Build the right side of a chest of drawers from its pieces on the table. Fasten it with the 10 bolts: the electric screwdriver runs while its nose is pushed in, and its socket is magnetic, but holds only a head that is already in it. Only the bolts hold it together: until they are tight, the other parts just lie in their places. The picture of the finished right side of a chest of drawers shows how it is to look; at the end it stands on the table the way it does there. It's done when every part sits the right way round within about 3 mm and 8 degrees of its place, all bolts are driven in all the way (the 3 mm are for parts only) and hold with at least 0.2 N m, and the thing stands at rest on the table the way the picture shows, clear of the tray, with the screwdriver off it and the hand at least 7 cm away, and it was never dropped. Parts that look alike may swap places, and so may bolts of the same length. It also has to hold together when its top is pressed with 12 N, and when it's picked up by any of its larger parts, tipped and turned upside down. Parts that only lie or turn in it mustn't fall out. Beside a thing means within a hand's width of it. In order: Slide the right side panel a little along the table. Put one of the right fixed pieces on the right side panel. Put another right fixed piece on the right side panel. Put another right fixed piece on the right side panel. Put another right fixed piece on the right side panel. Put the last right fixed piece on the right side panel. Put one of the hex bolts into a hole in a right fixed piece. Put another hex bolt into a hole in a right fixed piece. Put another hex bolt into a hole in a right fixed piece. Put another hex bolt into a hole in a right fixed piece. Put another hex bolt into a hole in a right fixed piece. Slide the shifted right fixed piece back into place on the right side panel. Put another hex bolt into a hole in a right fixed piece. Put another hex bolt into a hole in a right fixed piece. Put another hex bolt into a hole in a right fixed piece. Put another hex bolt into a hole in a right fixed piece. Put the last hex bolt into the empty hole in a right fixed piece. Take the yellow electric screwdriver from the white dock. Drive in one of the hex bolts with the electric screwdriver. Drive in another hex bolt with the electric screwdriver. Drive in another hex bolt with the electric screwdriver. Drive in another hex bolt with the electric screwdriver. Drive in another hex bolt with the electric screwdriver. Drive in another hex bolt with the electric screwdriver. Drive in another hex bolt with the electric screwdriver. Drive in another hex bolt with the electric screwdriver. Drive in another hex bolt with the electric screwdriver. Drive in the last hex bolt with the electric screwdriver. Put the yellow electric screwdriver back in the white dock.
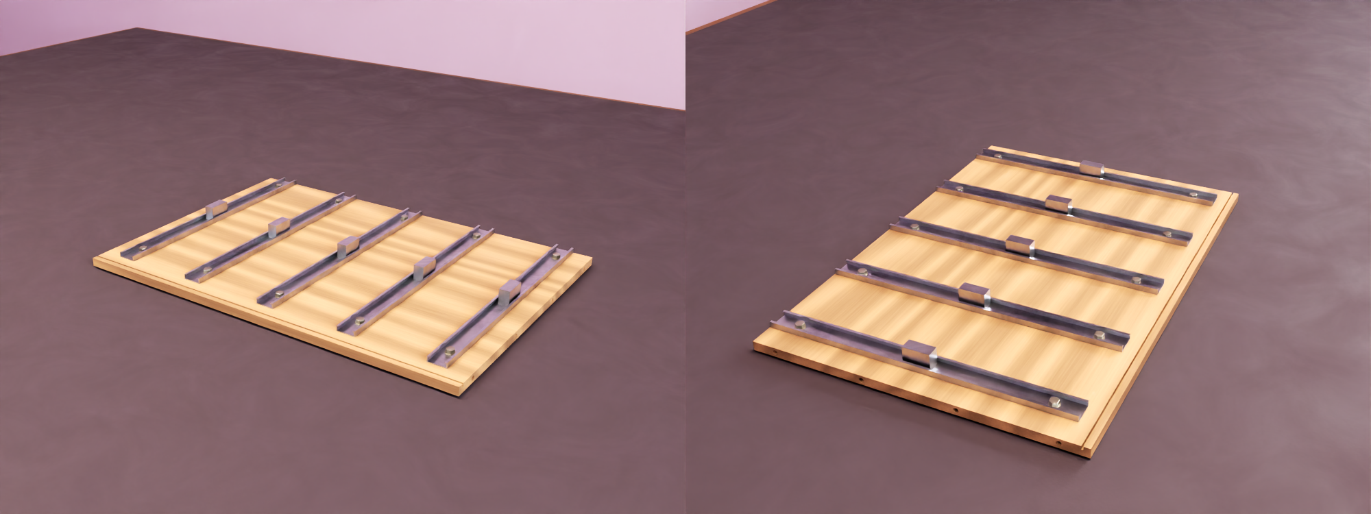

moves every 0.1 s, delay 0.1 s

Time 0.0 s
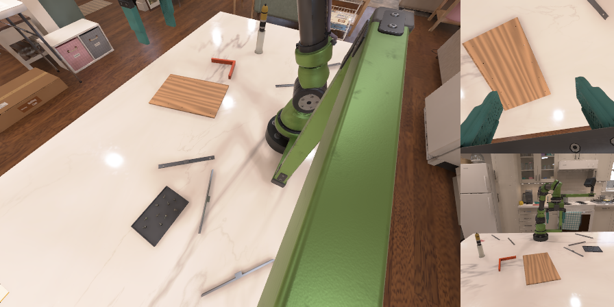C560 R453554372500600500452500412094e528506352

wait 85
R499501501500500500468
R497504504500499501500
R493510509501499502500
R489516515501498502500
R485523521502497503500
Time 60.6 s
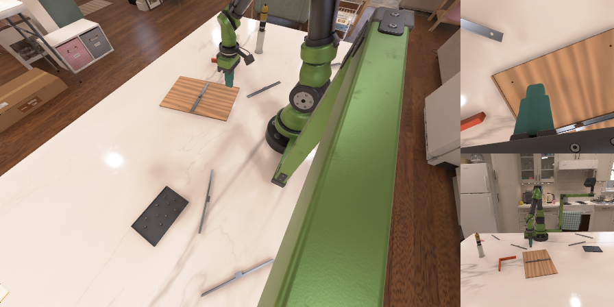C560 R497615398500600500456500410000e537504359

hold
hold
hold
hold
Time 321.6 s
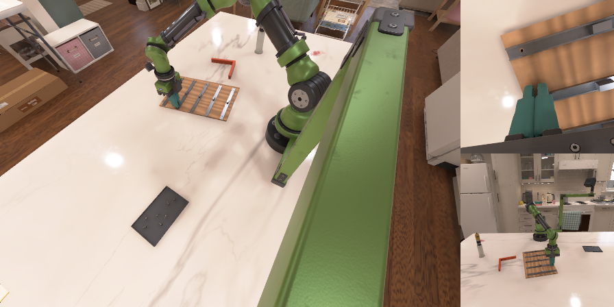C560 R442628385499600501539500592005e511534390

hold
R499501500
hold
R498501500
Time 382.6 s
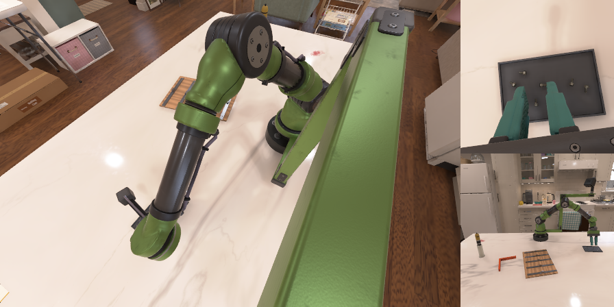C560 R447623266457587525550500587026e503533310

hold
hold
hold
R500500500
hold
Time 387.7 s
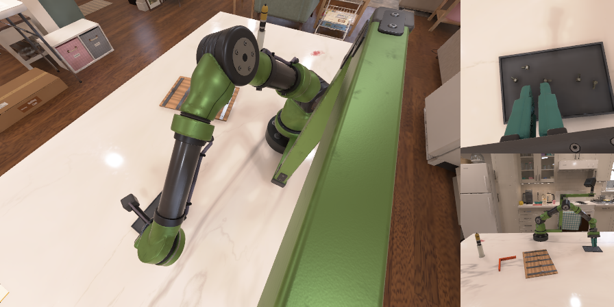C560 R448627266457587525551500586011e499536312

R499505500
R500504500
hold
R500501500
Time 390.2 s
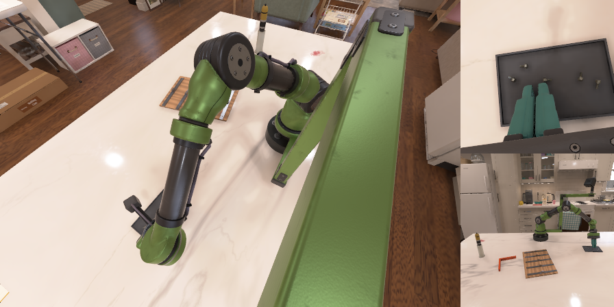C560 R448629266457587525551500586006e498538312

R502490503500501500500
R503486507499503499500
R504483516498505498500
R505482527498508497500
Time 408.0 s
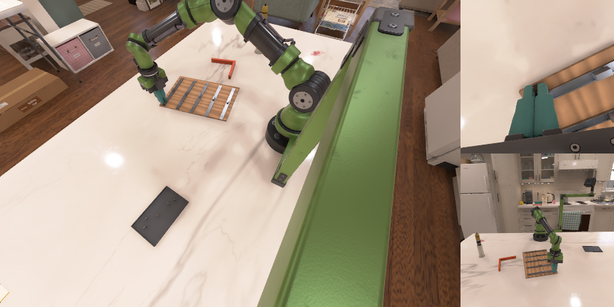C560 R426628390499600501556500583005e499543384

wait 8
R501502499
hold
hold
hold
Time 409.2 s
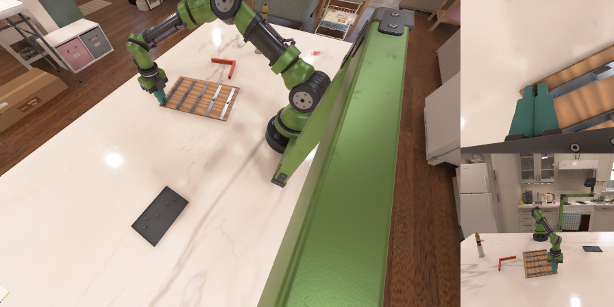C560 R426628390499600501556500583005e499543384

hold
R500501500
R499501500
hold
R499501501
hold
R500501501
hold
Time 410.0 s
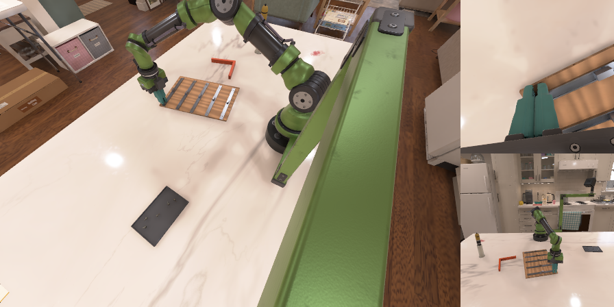C560 R426628390499600501556500583005e499543384

R501501501
hold
R501501500
hold
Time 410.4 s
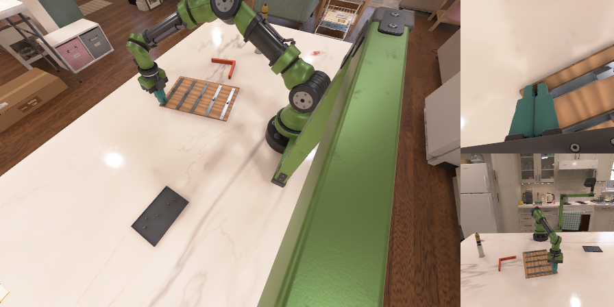C560 R426628390498600501556500583005e499543385

R501502500
R500503500500501500500
R500503500500507500500
R501503501500514500500e500502502
R502502502500524500500
R503503502500532500500
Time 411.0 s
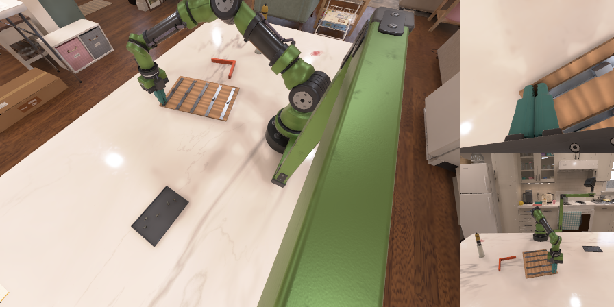C560 R426628390499600501564500577005e499543385

R503503502500537500500
R503503502500540499500
R504503501500541499500
R504503501501540500500
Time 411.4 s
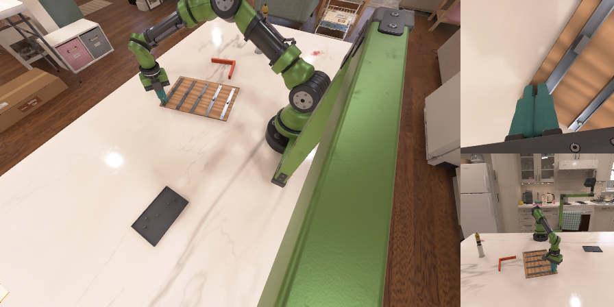C560 R428628391499600501594500535005e499542383

R504503500501540500500
R504503500500541500500
R504502499500541500500
R504502499500540500500
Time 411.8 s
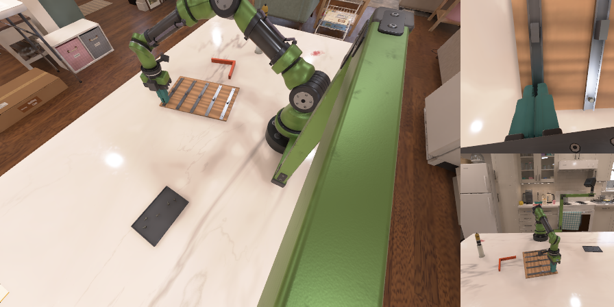C560 R430628391500600501595500470005e499539380

R503502498500540499500
R503502498500540499500e499498495
R502502497501541500500
R502502497501541500500
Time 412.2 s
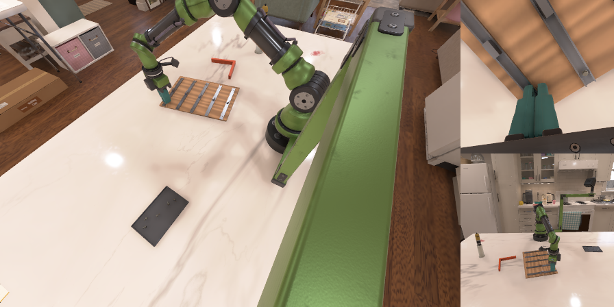C560 R431628391501600501569500427005e499537379

R501502497500540500500
R501502497500540500500
R500502497500540500500
R499503497500541500500
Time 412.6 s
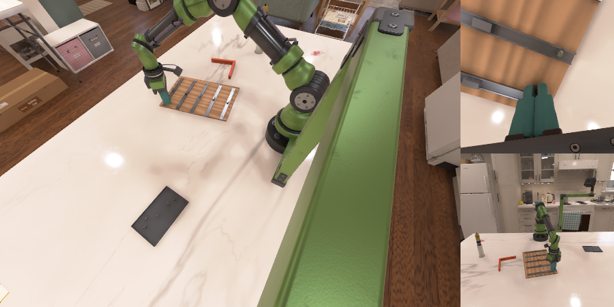C560 R432628389501600500517500401005e499536375

R499503496501541500500
R499502496501541500500
R498502496500540500500
R498502497500540500500
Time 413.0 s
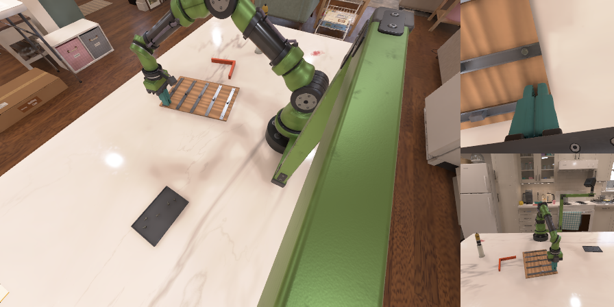C560 R432628387501600500459500409005e497534371

R497502497500540500500
R496502498500541500500
R496502498500541500500e496503495
R496502499500540500500
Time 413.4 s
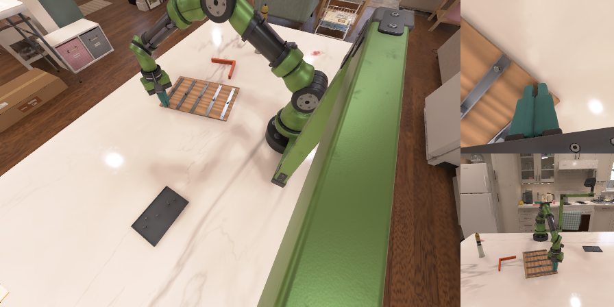C560 R430628386501600499415500447005e496535367

R496502499500540500500
R496502500500541500500
R496502501500541500500
R496502501500540500500
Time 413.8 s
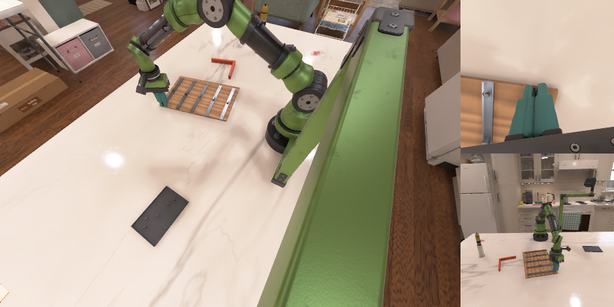C560 R428628385500600498401500510005e493536363

R496502502500540500500
R497502503500541500500
R497502503501541500500
R497502504501540500500
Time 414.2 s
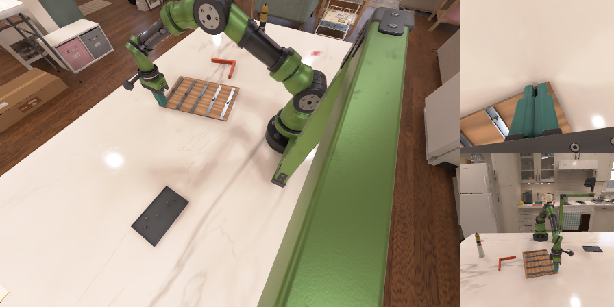C560 R427628386499600498418500558005e492537361

R498501504500540500500
R498501504500540500500
R499501504501541500500
R499501504501541499500
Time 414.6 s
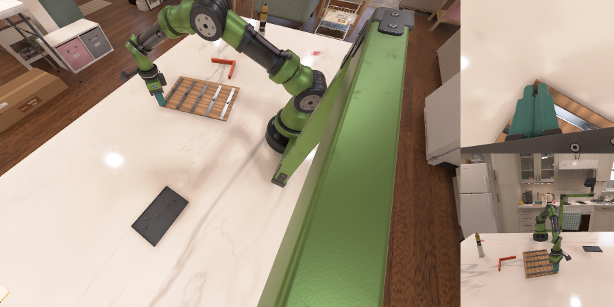C560 R426628388498600499471501596005e490539356

R500501505500540500500
R500501504500539500500
R501501504501536500500
R501501504501532499500
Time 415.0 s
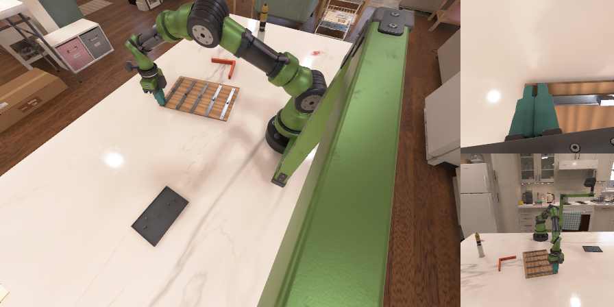C560 R426628389498600500529501596005e488541353

R501501503500526500500
R502501502500522500500
R502501502501519500500
R502501501501518500500
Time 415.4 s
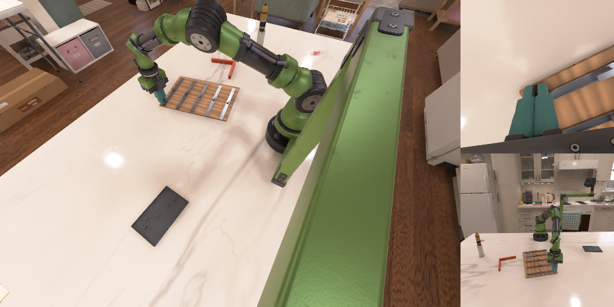C560 R426628390499600500559501580005e488542351

R502501501500518500500e496506491
R502502501500519499500e494510486
R503502501500519499500e491517480
R502501501500518499500e490523476
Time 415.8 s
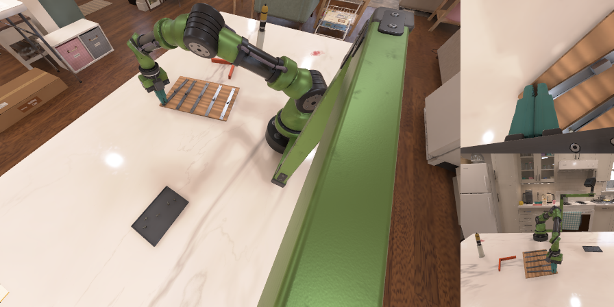C560 R427628391499600501579501561005e486544347

R502501501500515499500e491524478
R501500500501511500500e493521483
R500500500501505500500
Re498508495
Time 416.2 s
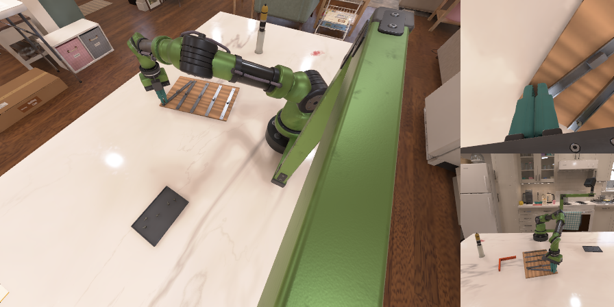C560 R428628391499600501591501541005e483552339

hold
hold
hold
hold
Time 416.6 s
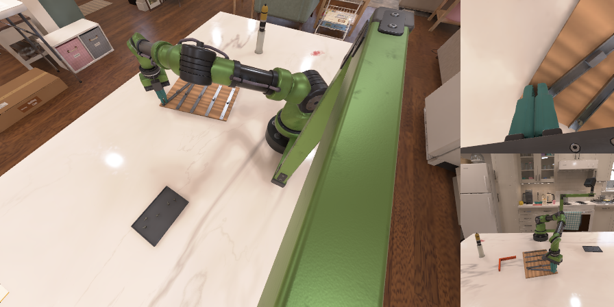C560 R428628391499600501591500541005e482554338

hold
R500500500500500500514
R500500500500500500508
hold
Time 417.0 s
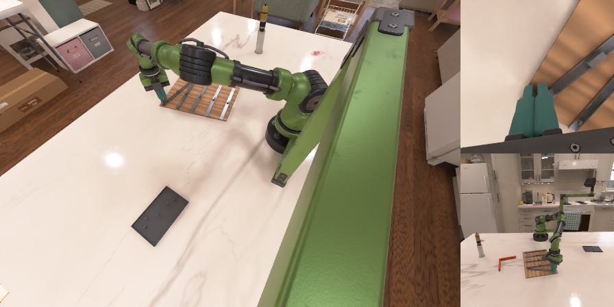C560 R428628391499600501591500541005e482554338

hold
hold
hold
R500499500
R500498499
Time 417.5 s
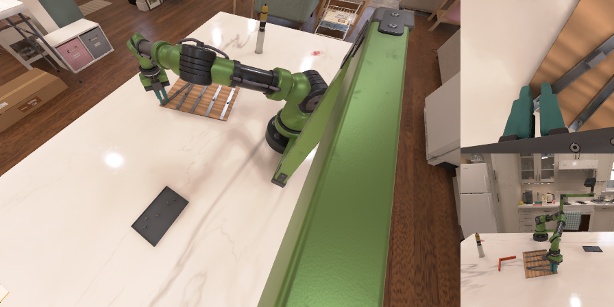C560 R428628391499600501591500541013e482554338

R500496498e500503496
R501493496
R503492492e502499489
R506491488
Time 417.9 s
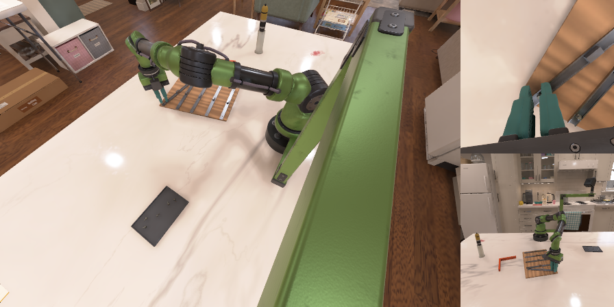C560 R428626390499600501591500541013e483555336

R507492487e504497483
R505494490e502501486
R503497494
hold
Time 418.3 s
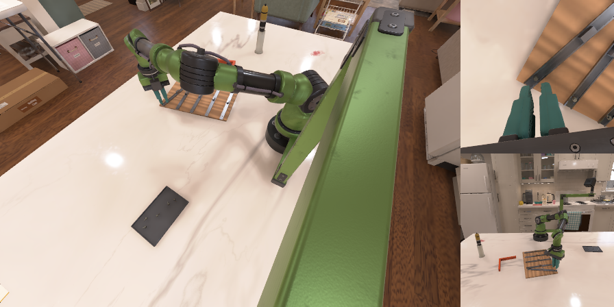C560 R430623385499600501591500541013e484554329

hold
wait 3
R500500499
hold
R500500500
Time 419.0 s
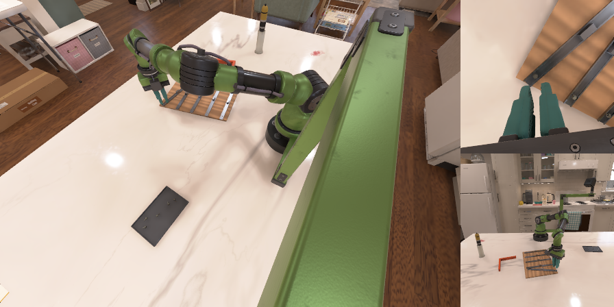C560 R430623385499600501591500541013e484554329

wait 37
R500500500500499500527
R501499501500496500500
R501498502500492500500
R502496504500483500500
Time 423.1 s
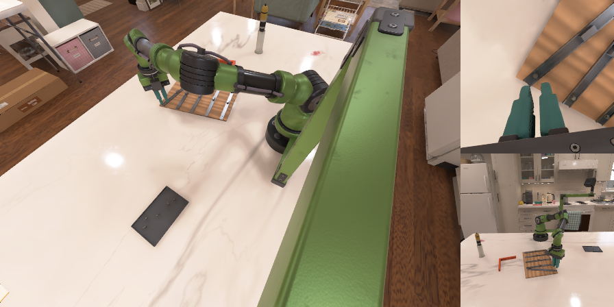C560 R431623385499600501590500544014e484553329

R504496506500474500500
R505496507499465500500
R505496508500459500500e504486510
R506496509500456500500
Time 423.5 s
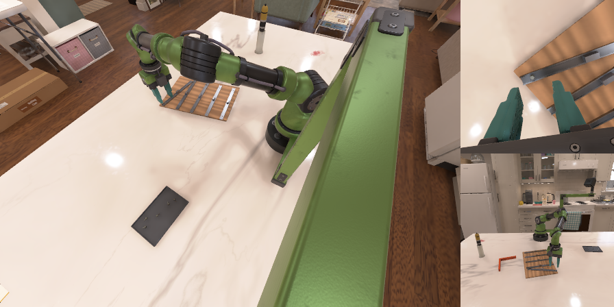C560 R432621388499600500563500577040e485548332

R506497509500455500500
R505497509500456500500
R504497509500456500500
R502497510500456500500
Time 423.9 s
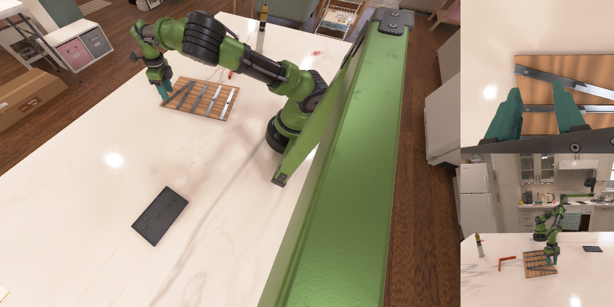C560 R434620391499600500504500600040e488542337

R501496510500455500500
R501496510500455500500
R500497510500456500500
R499497510500456500500
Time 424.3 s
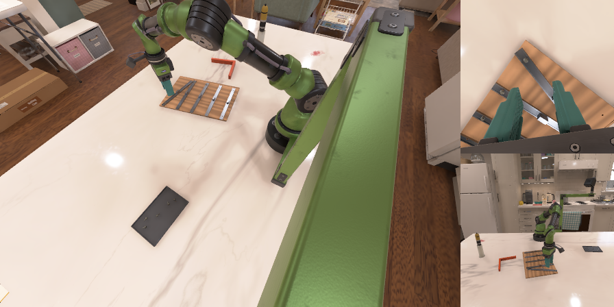C560 R435618396499600500435500576040e490537347

R499497510500455500500e502498515
R499496509500455500500
R499496508500456500500
R499496508500456500500
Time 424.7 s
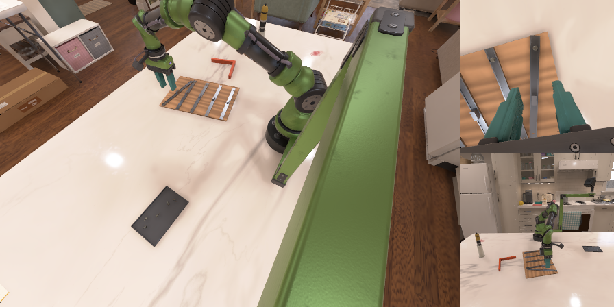C560 R435617400500600499404500528040e491536352

R499497508501456500500
R500497507501455500500
R501497507500456500500
R503498508500457500500
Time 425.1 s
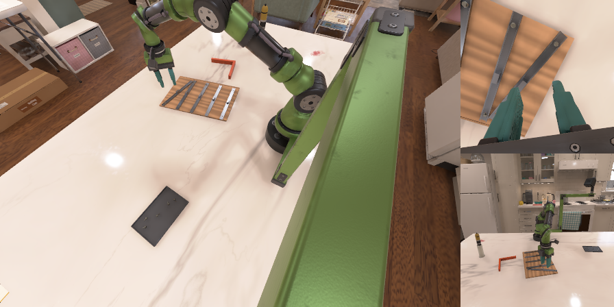C560 R435615403500600500410500457040e494534359

R505499509500460500500
R506501510500468500500
R505502509500477500500
R503503505500486500500
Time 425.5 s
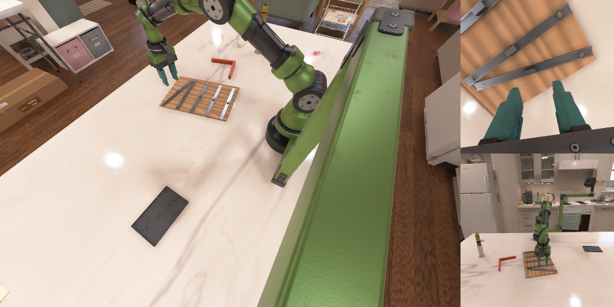C560 R436615407500600500438500422040e496533363

R502503503500494500500
R501502501500498500500
hold
hold
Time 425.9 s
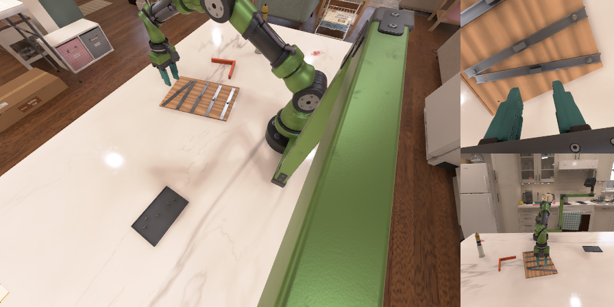C560 R437616408500600500445500416040e496533365

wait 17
R500501500
R501503499
R504506498
R507510496
R509514494
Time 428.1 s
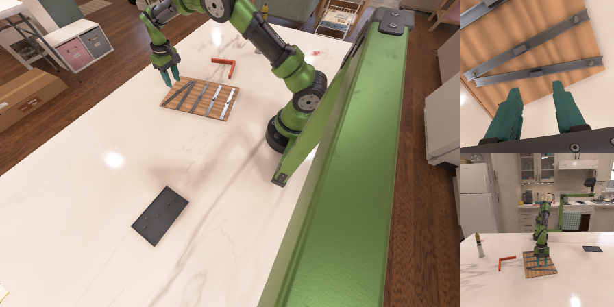C560 R438618407500600500445500416040e497532365

R509517493
R508517494
R505514496
R503511497
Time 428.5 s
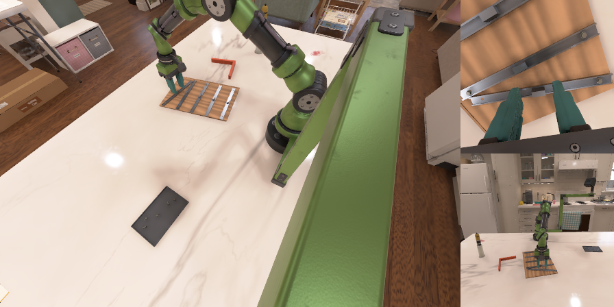C560 R442625405500600500445500416040e497531364

R501508499
R500505500
hold
hold
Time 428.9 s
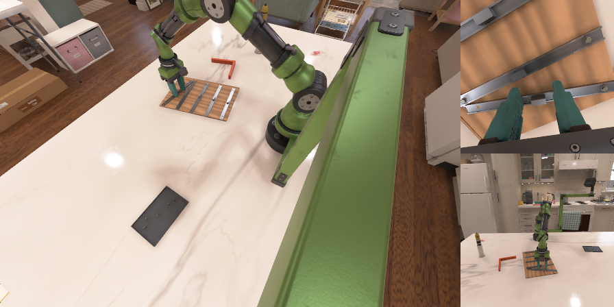C560 R442628404500600500445500416040e496532364

R500500500500500500460
hold
hold
hold
hold
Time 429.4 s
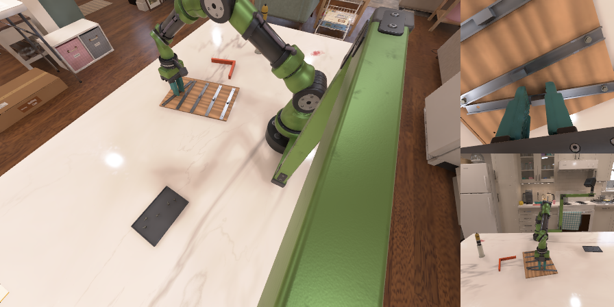C560 R442628404500600500445500416017e496532364

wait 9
R499500500500499500500
R498500501500497500500
R496500503500493500500
R494499505500489500500
